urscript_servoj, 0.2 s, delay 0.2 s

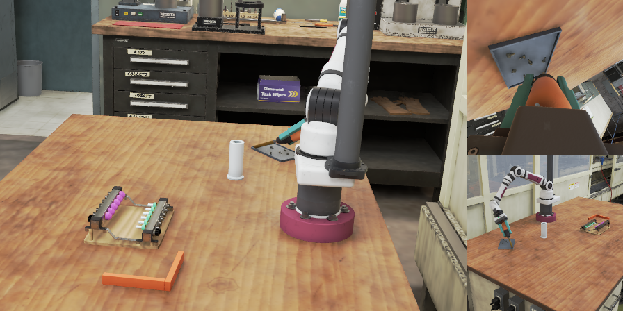R joints 105 60 84 49 68 64, 59 -510 59, 74 -26 -62, 62 60 50, 32. Camera 150 1472 652, 3 -95 -31, -100 -5 5
servoj([1.8400, 1.0402, 1.4698, 0.8594, 1.1879, 1.1211])
rq_move(152)

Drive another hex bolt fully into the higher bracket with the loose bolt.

servoj([1.8516, 1.0233, 1.4715, 0.8378, 1.1995, 1.1407])
rq_move(255)
